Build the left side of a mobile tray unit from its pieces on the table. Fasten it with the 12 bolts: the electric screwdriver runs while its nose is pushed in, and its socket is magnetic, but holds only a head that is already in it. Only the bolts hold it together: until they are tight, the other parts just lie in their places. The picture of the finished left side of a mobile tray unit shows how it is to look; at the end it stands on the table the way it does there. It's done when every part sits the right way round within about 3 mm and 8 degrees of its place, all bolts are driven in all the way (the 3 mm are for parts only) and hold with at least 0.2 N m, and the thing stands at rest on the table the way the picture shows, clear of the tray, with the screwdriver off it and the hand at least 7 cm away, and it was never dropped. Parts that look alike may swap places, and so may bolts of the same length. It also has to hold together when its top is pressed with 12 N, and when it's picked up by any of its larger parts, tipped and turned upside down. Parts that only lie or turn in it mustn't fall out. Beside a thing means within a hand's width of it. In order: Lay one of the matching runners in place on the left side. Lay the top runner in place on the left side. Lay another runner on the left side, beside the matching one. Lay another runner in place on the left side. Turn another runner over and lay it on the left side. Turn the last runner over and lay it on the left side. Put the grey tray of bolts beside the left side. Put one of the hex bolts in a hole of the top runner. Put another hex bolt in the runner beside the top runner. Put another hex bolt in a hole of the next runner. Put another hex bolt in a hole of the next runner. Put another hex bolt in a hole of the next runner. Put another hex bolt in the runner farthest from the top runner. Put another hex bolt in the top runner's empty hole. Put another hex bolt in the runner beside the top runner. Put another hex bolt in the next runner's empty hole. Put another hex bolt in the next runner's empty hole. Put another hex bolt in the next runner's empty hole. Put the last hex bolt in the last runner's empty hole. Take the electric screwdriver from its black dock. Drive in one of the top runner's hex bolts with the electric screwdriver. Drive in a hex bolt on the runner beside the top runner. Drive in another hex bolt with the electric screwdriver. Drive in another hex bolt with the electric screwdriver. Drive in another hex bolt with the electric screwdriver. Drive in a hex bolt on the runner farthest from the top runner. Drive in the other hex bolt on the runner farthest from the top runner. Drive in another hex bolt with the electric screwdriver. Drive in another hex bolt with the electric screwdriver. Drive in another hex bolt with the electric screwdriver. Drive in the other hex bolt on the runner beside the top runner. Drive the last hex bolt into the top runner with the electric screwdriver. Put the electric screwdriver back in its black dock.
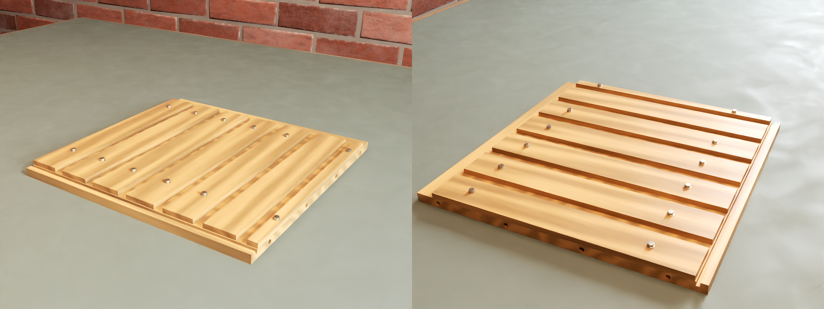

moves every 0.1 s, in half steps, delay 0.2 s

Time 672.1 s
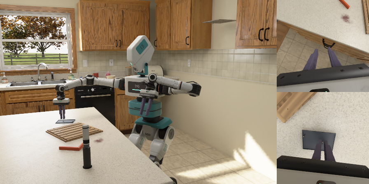C510 R335643767501600508400500501011e387564814 L506609664474591467422500562039e596568674

hold
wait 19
R500504500
R500510500
R500516498
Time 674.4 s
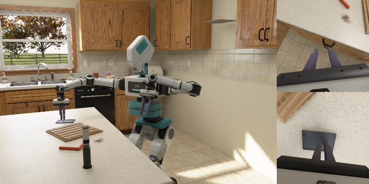C510 R335643767501600508400500501011e387564814 L506609664474591467422500562039e596568674

R498520498
R498520498500498500500
R500516500
R500510500
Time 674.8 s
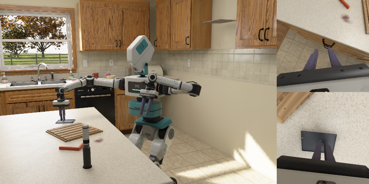C510 R335647766501600508400501501011e387566813 L506609664474591467422500562039e596568674

hold
R498504500
R498504500500500500489
hold
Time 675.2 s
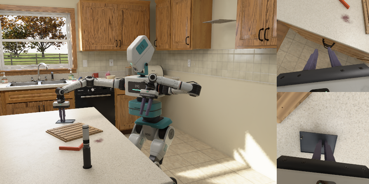C510 R335648766501600508400501500011e387567813 L507609664474591467422500562039e596568674

hold
hold
R500504500
hold
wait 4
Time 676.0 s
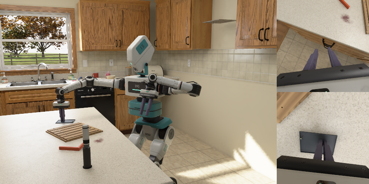C510 R335648766500600508400500500006e387567813 L507609664474591467422500562039e596568674

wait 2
R500500500
R500490500
R505474495496500500500
R518460486486498500500
R537460474472498499500
R560470459455498497500
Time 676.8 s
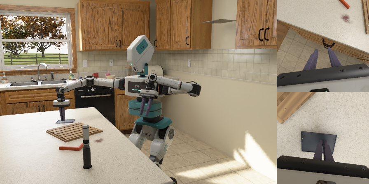C510 R337643765500600503400500500006e387565817 L506609664474591467421500562039e596568674

R579478449443498497500
R590482447437502497500
R595482451434506500500
R595482455434508500500
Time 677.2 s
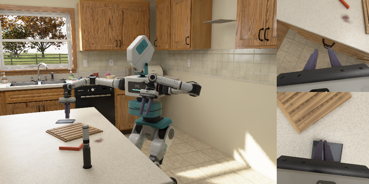C510 R353638754500594465400500500006e391569842 L506609664474591467422500562039e596568675

R594482463437508499500
R589484471442508501500e561544588
R574492479452508500500
R550506482468506500500
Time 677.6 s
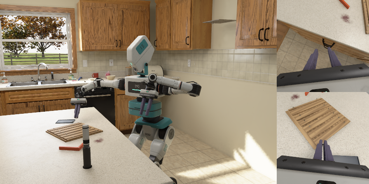C510 R373634746495568427400499507006e403579865 L506609664474591467421500562039e596568674

R528516483482502500500
R513518486492500499500
R503514492
hold
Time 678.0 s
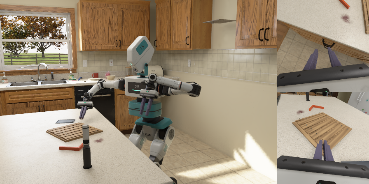C510 R380636742492554416400501510006e406580869 L506609664474591467421500562039e595568674

hold
hold
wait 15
Re498490498
hold
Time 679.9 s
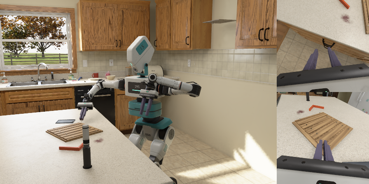C510 R380637742492554416400501510006e406580868 L506609664474591467422500562039e595568674

Re496486496
Le500504500
Re498490498
Le498504500
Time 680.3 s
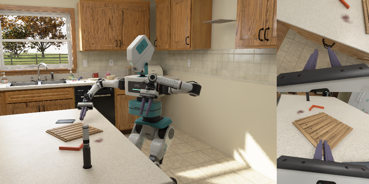C510 R380637742492555417400501510006e405579867 L506609664474591467421500562039e596568675

Re495482495
Le498506498
Re495480495
Le498506500
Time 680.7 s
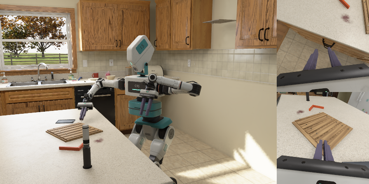C510 R380637742492555417400501510006e405576867 L506609664474591467421500562039e596567674

Re495484495
Le498506500
Re495482495
Le498508500
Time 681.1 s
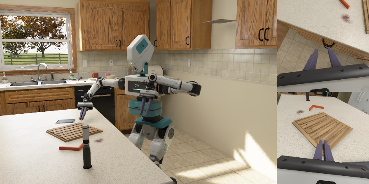C510 R380637742492555417400501510006e404575867 L506609664474591467421500562039e596567674

Re495480493
Le498506500
Re495478491
Le498506500
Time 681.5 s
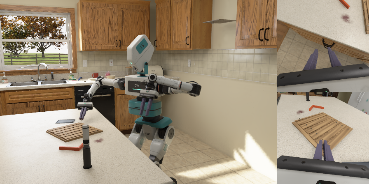C510 R380637742492555417400501510006e404573866 L506609664473591467421500562039e596567674

Re497478490
Le498508500
Re497478490
R499502488 Le498506500
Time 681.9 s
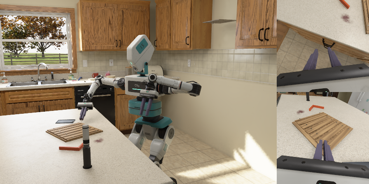C510 R380637742492555417400500510006e403570865 L506609664473591467421500562039e596567674

R497504472e486514480
R499504454498498500500 Le498508500
R496504448496500500500e490592483
R493504457e496596486 Le498506500
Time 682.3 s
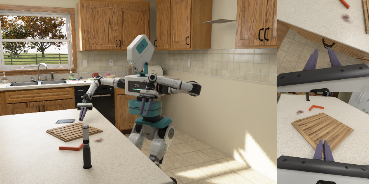C510 R380638736493555416400500508006e400574861 L506609664473591467421500562039e596567674

R493504475
R497510488
R499510490
R501508494
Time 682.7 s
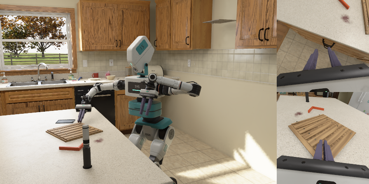C510 R379639729493553416400501509006e400590859 L506609665474591467422500562039e596568675

R502506498
hold
R500502498
R500502496
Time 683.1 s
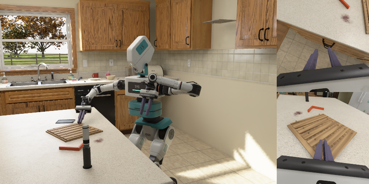C510 R379641729493553416400500509006e400592858 L506609664474591467422500562039e596568675

R500502496498500500500
R500502496494500501500
R500502498490500501500
R502502500484500502500
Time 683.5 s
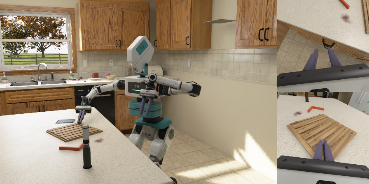C510 R379641728492551415400500509006e400593858 L506609665474591467422500562039e596568675

R502502500478500501500
R502502500476500501500
R502502500478500503500
R500504502482500502500
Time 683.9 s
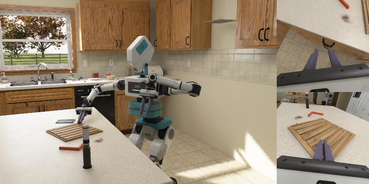C510 R379641729492539408400500509006e402593861 L506609665474591467422500562039e596568675

R500504502486500500500
R500502500490500499500
hold
hold
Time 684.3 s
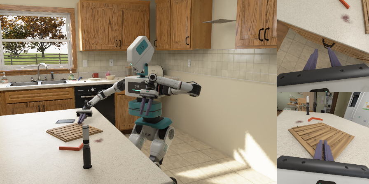C510 R379641729492528405400501509006e411609863 L506609665474591467422500562039e596568675

hold
hold
hold
hold
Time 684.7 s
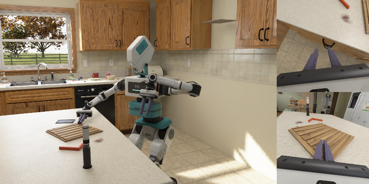C510 R379641729492528404400501509006e411610863 L506609664474591467421500562039e596568674

hold
hold
hold
hold
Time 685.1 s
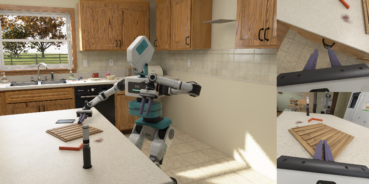C510 R379641729492528404400501509006e411610863 L506609665474591467422500562039e596568675

R500500500500500500515
R500500500500500500508
hold
hold
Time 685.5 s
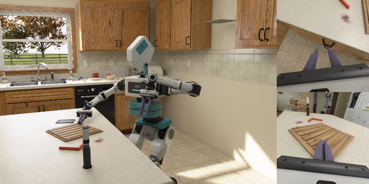C510 R379641729492528404400500509006e411610863 L506609664474591467421500562039e596568674

R500498500
R498490500
R498480500500504498500
R493472505497514490500
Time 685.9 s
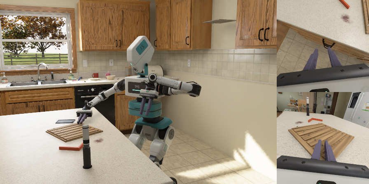C510 R379640729492528404400501509014e411609863 L506609664474591467422500562039e596568674

R487466510494526481500
R483472512491538471500e452374487
R476486519488550463500
R465496528487560459500
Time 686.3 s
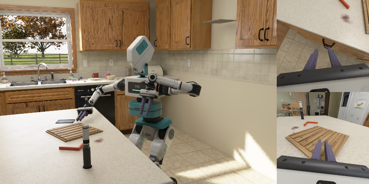C510 R377634731477526406405516527014e403588863 L506609664474591467421500562039e596568675

R464502532487564455503
R467504532486564453500
R470504534486564451497
R472506536486564451500
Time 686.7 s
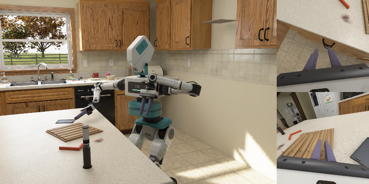C510 R369634738445531422438547562014e402590862 L506609665474591467422500562039e596568675

R476508535486566453500
R478508535486566453500
R480508535486564453500
R480508537486564453500
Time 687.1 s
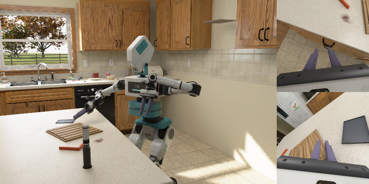C510 R364635745428548450495568573011e404610853 L506609664474591467421500562039e596568675

R482508536486566453500
R484508536486566453500
R486508534486566453500
R488506532488564453500e483502423
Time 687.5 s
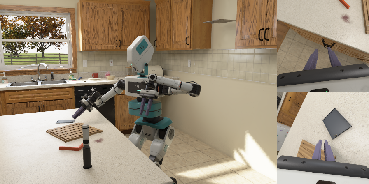C510 R361637753432571479552566554011e404623834 L506609664474591467421500562039e596568675

R491506529489562455500e454444467
R493504529487562455500e442406503
R492502533486566453500e453412512
R495502529486564453500e468434506
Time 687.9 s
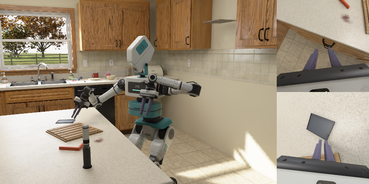C510 R359638760456590499589544513011e396613826 L506609664474591467421500562039e596568674

R497502525486562453500e480454504
R496508519487556459500e489466507
R498514514490544467500e493474513
R499516508494528481500e496482515
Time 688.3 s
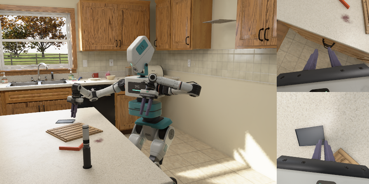C510 R358639765491600503593510465011e391602827 L506609664474591467422500562039e596568674

R498516504495512493500
R498512502498504498500
hold
hold
